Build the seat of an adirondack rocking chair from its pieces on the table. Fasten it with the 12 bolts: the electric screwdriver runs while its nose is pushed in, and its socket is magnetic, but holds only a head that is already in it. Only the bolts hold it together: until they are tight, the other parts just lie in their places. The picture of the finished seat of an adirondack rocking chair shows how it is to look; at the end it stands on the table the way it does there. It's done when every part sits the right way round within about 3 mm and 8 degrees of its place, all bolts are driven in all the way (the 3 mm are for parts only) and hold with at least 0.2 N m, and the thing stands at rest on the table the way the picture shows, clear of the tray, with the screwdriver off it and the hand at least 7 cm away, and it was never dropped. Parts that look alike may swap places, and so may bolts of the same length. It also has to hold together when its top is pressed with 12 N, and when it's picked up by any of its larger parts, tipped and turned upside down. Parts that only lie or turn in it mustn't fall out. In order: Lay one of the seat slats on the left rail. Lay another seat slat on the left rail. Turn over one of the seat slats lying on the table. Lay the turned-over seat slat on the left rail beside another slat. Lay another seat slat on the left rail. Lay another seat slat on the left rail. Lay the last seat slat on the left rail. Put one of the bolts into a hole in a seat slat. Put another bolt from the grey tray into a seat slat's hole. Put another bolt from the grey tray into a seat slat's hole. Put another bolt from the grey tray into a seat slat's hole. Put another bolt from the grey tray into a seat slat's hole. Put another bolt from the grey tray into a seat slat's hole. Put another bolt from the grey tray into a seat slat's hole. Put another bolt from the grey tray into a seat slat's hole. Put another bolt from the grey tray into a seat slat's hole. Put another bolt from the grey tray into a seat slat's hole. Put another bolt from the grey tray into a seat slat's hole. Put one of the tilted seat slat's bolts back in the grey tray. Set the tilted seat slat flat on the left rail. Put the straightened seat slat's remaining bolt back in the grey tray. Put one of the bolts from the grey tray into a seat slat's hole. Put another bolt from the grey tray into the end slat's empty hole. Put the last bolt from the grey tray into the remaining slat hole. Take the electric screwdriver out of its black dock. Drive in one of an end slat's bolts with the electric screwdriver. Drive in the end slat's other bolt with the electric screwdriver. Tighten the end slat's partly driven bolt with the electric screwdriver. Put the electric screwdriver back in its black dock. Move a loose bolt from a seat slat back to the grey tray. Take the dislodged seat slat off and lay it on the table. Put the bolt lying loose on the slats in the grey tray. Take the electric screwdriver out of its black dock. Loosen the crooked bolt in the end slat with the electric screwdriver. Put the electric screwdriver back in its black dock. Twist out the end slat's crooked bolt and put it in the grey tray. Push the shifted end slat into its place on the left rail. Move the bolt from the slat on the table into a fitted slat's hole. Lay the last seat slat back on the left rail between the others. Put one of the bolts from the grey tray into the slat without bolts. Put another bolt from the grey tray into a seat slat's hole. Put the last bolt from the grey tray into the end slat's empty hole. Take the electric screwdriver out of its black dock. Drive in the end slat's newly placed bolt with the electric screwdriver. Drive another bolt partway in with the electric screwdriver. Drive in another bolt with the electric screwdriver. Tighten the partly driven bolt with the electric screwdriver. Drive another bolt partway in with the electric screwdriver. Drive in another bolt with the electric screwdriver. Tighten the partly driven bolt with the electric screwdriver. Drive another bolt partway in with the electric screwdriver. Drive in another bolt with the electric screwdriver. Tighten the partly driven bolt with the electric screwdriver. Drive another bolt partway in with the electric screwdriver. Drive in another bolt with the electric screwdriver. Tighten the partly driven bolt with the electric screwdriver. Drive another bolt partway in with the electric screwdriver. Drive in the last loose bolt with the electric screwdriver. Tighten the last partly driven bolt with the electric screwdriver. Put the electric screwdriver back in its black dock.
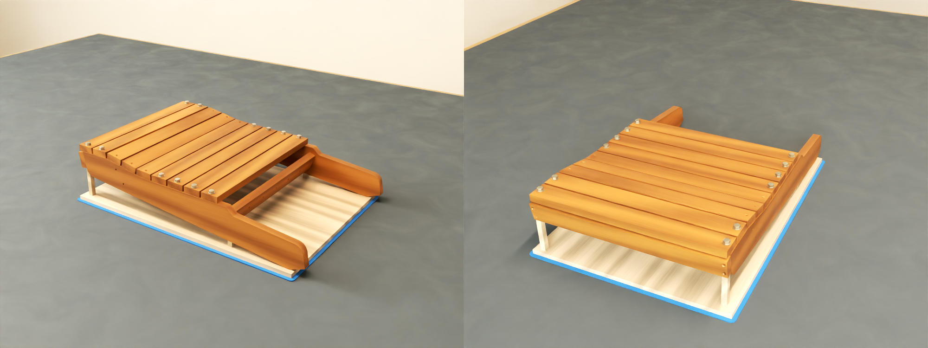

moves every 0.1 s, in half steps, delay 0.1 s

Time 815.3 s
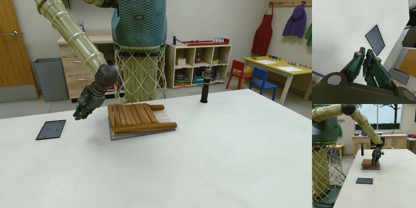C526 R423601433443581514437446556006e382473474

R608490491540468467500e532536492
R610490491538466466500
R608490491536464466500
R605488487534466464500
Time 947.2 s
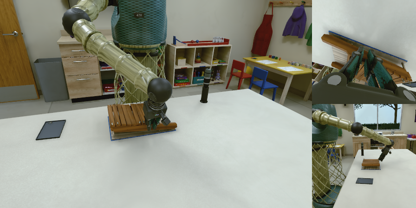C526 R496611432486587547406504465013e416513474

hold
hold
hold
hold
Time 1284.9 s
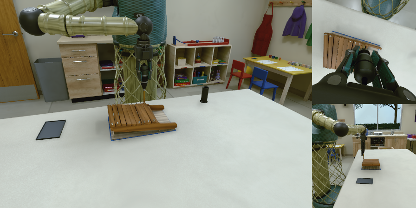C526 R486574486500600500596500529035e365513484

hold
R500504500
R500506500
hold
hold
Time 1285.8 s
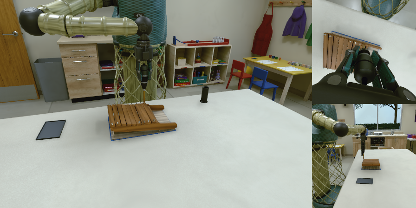C526 R486574486501600500596499529035e365513485

R500506502
R500508502
hold
R500506500
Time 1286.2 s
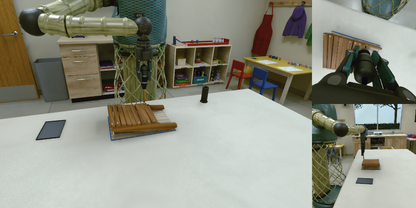C526 R485574486501600500596499529035e365514485

hold
R500506500
hold
R500506500
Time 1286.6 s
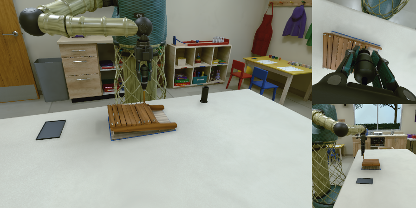C526 R485575486501600500596499529035e365514485

hold
hold
hold
hold
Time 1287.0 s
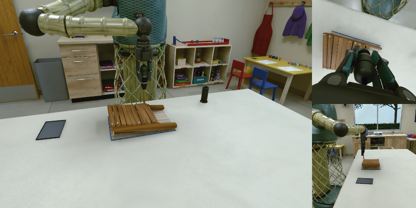C526 R485575486501600500596499529035e365514485

hold
hold
hold
hold
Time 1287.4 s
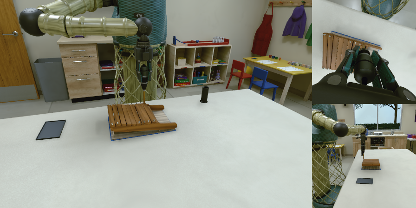C526 R485575486501600500596499529035e365514485

hold
hold
hold
hold
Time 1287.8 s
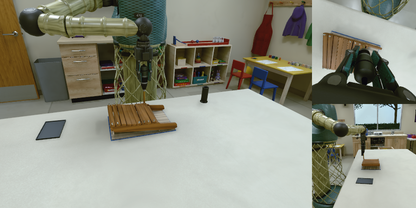C526 R485575486501600500596499529035e365514485

hold
hold
hold
hold
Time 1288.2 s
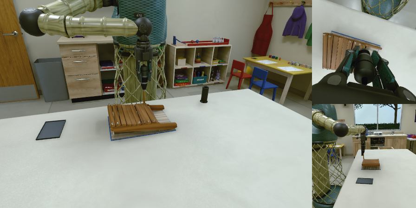C526 R485575486501600500596499529035e365514485

hold
hold
hold
R502500502
R500490502
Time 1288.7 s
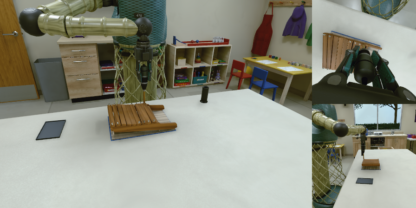C526 R485575486501600500596499529035e365514485

R500486500
hold
hold
hold
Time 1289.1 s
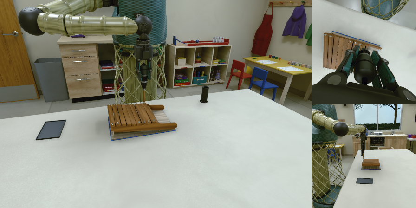C526 R485573486501600501596499529035e365513484

hold
hold
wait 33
R502490498
R505476488
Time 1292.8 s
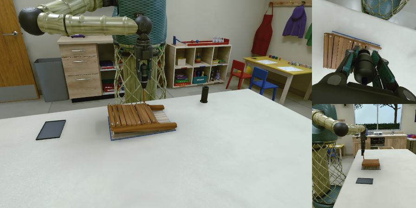C526 R485573486501600500596499529035e365513484

R514472467e511490491
R524482438
R533494420
R537496412e539494484
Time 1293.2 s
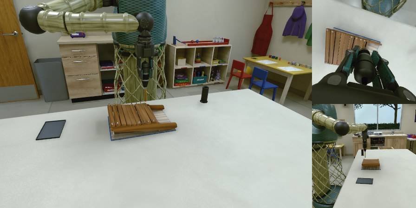C526 R488569479501600501596499528035e367511483

R535498414
R533496414
R533496414
R535496414e545496485
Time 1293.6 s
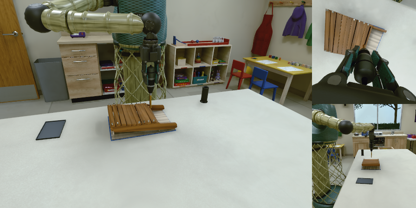C526 R494569462500600501596499529035e376509479

R530502428
R521510449
R512510469
hold
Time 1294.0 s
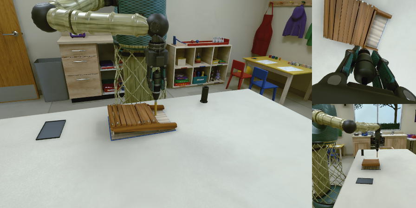C526 R501570444500600501596499529035e385508476

hold
R500498502
hold
hold
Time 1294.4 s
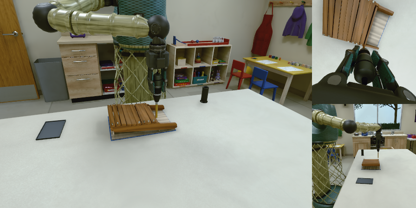C526 R502571442501600500596499529035e386508476

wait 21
R498496500
R492494495
R487494491
R488500493
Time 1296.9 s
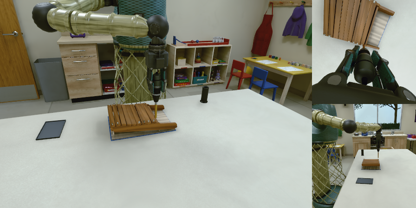C526 R501571442501600500596499529035e385508476

R490508495
R494508498
R498504500
R500502500
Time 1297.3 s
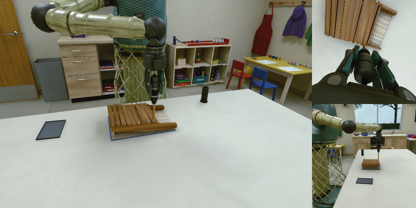C526 R499573441501600500596499529035e384508477

hold
hold
R498500500
hold
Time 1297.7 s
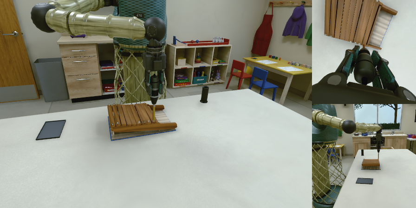C526 R499573441501600500596499529035e384509477

R500500498
R504500498
R506502500
hold
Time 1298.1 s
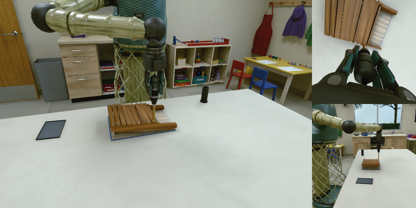C526 R499573440501600501596499529035e384509477

R502500504
R500500504
R498500504
R498502502
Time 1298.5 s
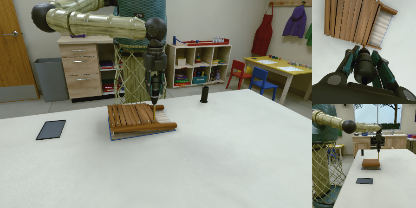C526 R499573441500600500596500529035e384508476

R498502500
hold
R500502498
hold
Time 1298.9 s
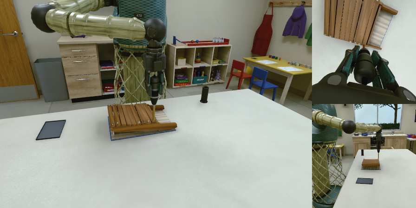C526 R499574441501600500596499529035e384509477

R502500500
hold
R500502500
R500504500
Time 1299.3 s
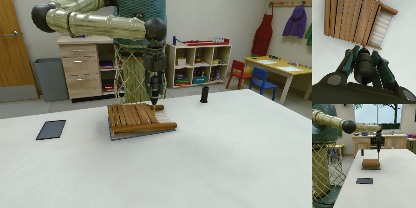C526 R499574441501600500596499529035e384509476

R500506502
hold
hold
hold
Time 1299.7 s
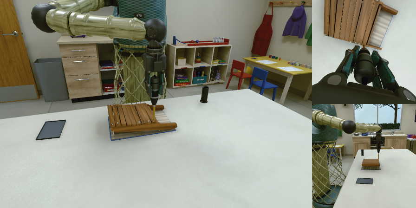C526 R499574441501600500596499529035e384509477

hold
hold
hold
R500504500
R500506500
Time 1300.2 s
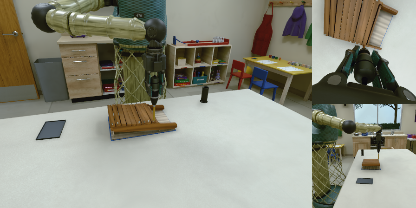C526 R499574441501600500596499529035e384509477

R500508500
hold
R500508500
hold
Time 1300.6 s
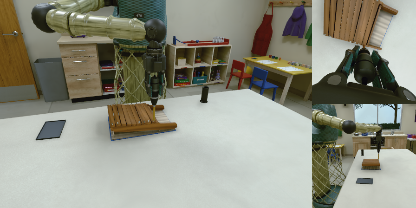C526 R499574441501600500596499529035e384509477

R500506500500474500500e500506502
R500506500500434500500
R500506502500410500500
R500506500500402500500e502486496
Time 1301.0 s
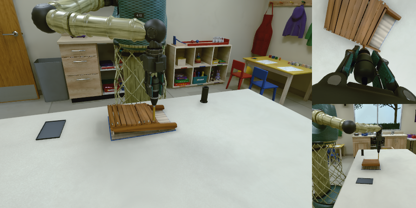C526 R499575441501600500587499549035e384509477

R502506502500400500500
R500506500500400500500
R500506500500400500500e504486496
R500506500500400500500
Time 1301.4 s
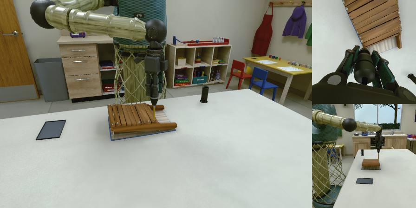C526 R499575441500600501540499592035e385504475

R500506502500400500500
R500506500500400500500e504488498
R502506502500400500500
R502506500500400500500e504490498
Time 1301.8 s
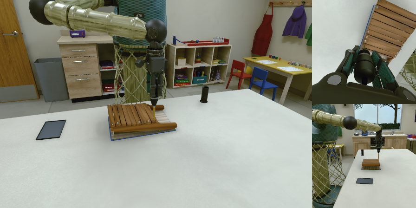C526 R499575441500600501459499591035e385501475

R500506500500400500500
R500504500500400500500e502490498
R500504502500402500500
R500506502500400500500
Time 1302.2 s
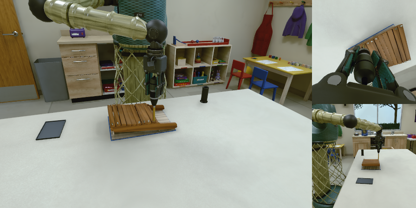C526 R499575440499600501408499540035e386498474

R500504502500398500500e502490498
R502504500500400500500
R500504500500400500500
R500504500500400500500e500492498
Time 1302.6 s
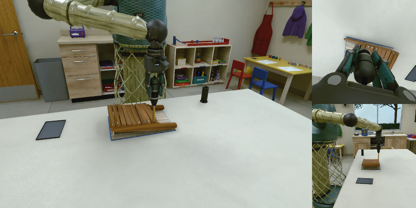C526 R499575440499600499405499468035e386495473

R502504502500426500500
R502504502500464500500
hold
hold
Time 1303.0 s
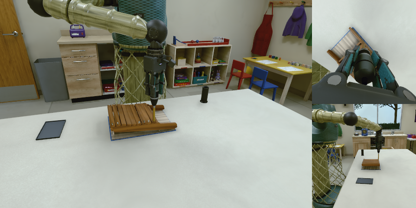C526 R499575440499600499434499425035e386493473

hold
hold
hold
R500504500
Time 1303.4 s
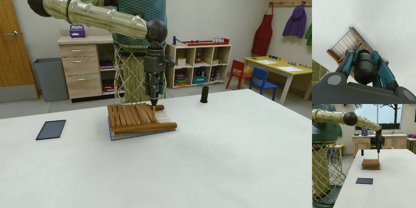C526 R499575441499600499434499425035e386493473

hold
hold
hold
hold
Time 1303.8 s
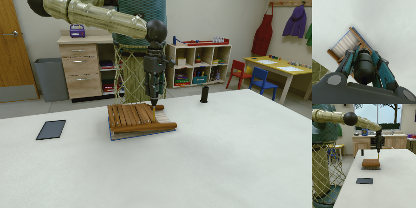C526 R499575440500600500434499425035e386493473

hold
hold
hold
hold
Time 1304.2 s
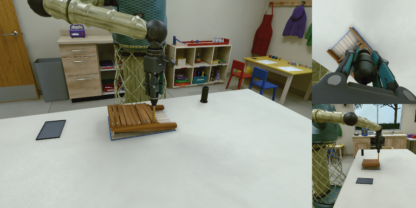C526 R499575440500600500434499425035e386493473

hold
hold
hold
hold
